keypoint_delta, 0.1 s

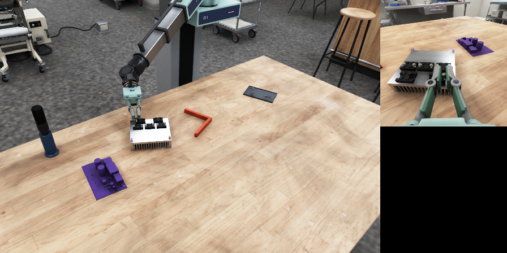R -185 652 912, 25 24 -94, -97 -1 -26, 8. Base. Camera 723, 3 61 79, 100 -4 0

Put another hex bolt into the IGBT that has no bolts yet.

R500504500492500498508500502
